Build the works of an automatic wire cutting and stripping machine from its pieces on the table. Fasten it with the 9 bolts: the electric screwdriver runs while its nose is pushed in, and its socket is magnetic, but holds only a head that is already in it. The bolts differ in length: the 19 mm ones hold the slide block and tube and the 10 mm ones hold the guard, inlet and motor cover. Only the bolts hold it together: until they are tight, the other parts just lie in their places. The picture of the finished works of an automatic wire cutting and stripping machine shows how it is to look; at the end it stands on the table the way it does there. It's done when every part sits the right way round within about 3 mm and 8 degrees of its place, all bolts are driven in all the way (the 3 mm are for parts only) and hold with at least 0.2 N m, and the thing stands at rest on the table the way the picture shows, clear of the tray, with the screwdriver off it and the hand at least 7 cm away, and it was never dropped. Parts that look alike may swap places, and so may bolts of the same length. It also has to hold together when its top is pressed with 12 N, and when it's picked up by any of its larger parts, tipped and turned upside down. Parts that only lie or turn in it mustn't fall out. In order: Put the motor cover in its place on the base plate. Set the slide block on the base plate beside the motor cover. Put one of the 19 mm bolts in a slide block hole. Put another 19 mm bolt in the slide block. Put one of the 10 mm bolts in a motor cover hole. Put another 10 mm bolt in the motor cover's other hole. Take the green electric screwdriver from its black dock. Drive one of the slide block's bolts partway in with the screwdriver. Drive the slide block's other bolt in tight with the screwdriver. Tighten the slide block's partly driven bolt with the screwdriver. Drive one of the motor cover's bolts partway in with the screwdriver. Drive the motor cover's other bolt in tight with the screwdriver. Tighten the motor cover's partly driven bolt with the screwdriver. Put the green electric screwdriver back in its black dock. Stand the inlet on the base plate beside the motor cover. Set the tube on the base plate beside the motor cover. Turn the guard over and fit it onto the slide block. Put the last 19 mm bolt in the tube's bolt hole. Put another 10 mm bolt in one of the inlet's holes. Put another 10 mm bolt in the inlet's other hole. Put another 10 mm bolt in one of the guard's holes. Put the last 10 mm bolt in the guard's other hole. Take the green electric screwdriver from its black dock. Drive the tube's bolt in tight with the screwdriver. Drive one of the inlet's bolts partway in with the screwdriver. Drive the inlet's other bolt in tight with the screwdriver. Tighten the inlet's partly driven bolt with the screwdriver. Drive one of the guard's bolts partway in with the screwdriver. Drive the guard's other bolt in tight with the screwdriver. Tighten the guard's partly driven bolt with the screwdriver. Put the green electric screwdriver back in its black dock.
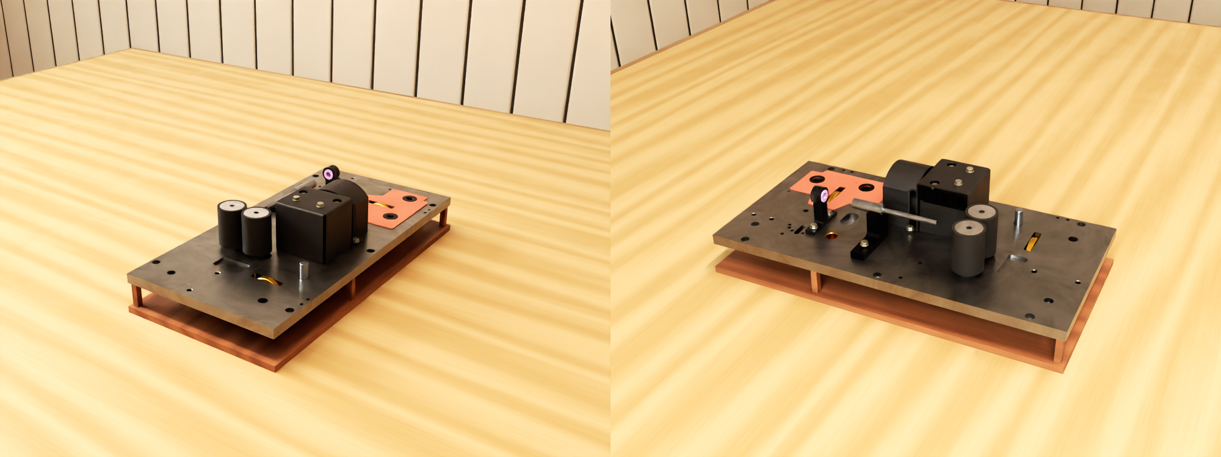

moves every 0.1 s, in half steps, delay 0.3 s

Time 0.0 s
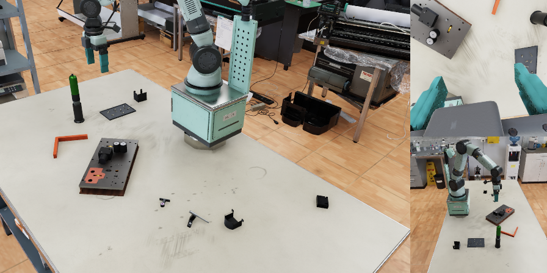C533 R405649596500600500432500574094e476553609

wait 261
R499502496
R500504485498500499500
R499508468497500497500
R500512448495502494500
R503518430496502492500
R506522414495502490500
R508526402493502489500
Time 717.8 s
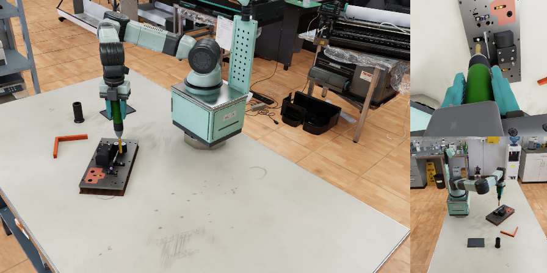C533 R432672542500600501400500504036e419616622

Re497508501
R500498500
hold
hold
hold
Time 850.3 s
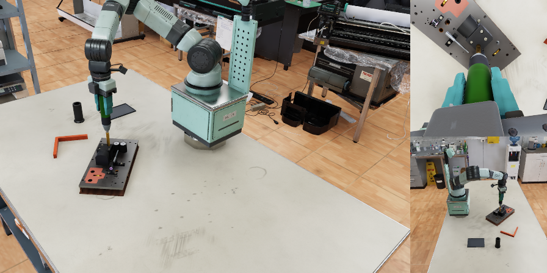C533 R418675556500600500420500560035e432590632

hold
hold
hold
hold
hold
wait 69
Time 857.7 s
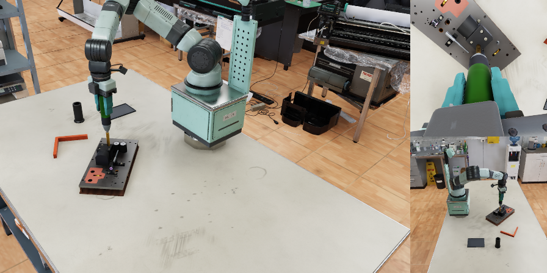C533 R418675556500600500420499560035e432590632

hold
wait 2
R500502500
R500500500
R497494503
R489484507500502500500
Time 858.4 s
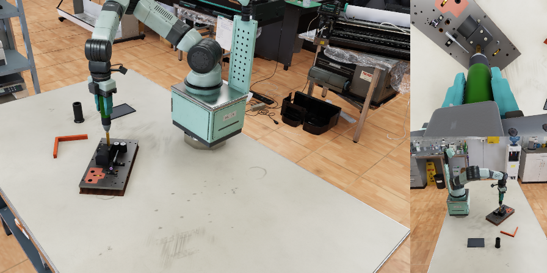C533 R418675556500600500420499560035e432590632

R479472514500506500500
R462460526501512503500
R449460536500514500500
R434464550500518500500
R427466559500522500500
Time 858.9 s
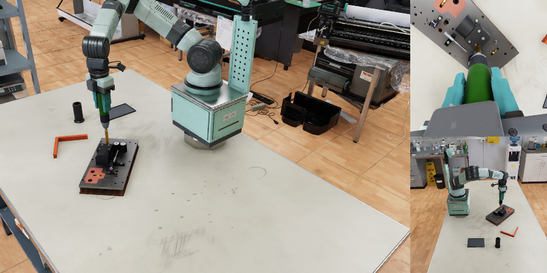C533 R416672558500600500421500561035e433589634

R427470565500522500500
R430474570500522500500
R432478575502522501500
R437482574502522501500
R439486579500520500500
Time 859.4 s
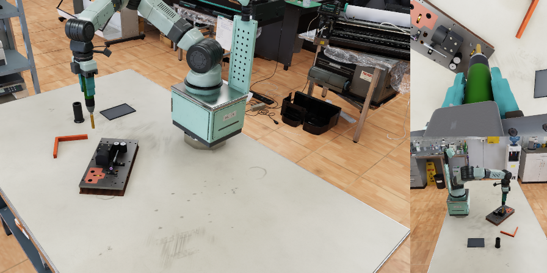C533 R399662571500600500433501574035e436588642

R440488584499520502500
R444494585500520500500
R447498588500522500500
R455502591500520500500
R458504594502520501500
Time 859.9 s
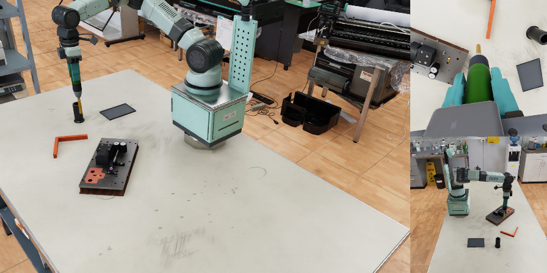C533 R382658592500600500448500586035e438590650

R462508593500520500500
R466512594500520500500
R471514592500518500500
R477520572501514503500
R485530556502510501500
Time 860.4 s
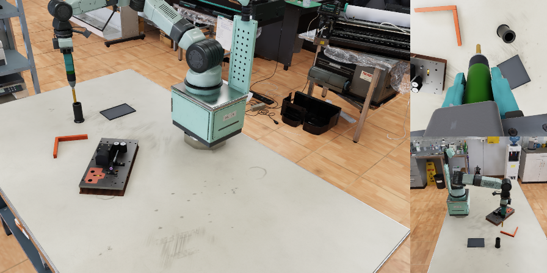C533 R370660616501600500466501594035e440594658

R491540537500508500500
R495554522
R498560508
R498564499
R499564497
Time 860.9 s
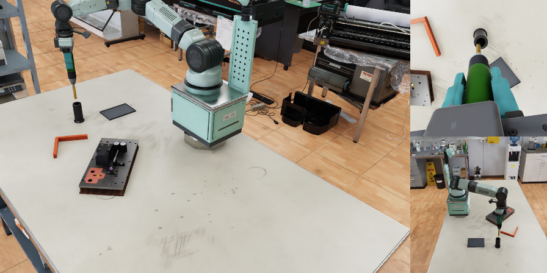C533 R364667635501600500478500597035e440600664

R501558498
R501548498
R503536499
R501522498
R500514500
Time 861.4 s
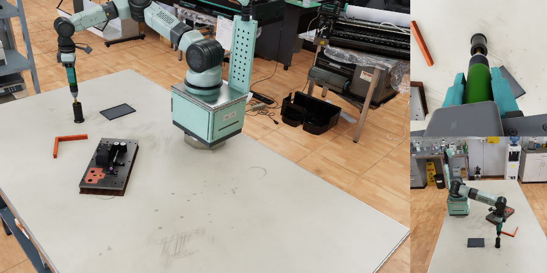C533 R364684635500600500478500598035e438608666

R500508500
hold
hold
hold
hold
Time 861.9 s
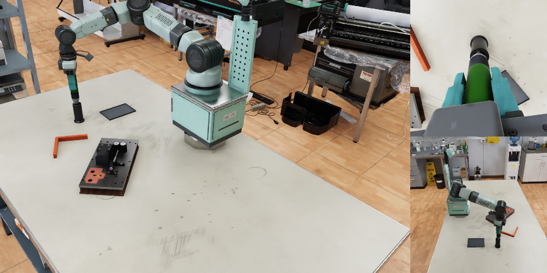C533 R364691635500600500478500598035e437611666

hold
R499498502
R499502502
R500508500
R500510500
R500510500
R500508500
R501508498
R500498500500500500500
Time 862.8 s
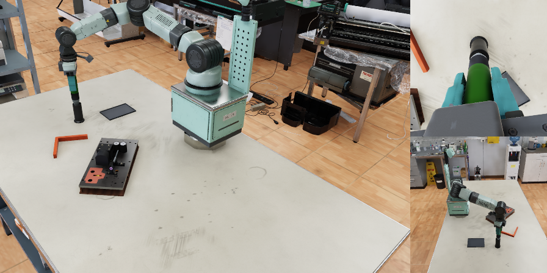C533 R364693635500600500478500598035e436612667

R498494499
hold
hold
hold
hold
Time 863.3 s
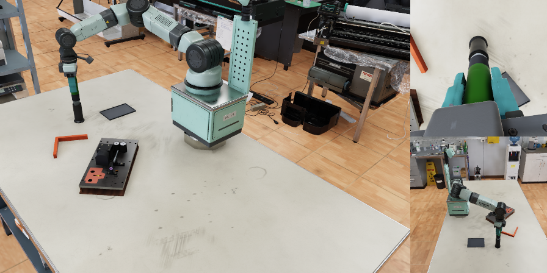C533 R364694636501600500478500598035e436613666

hold
R500498500499500502514
R499500497
hold
hold
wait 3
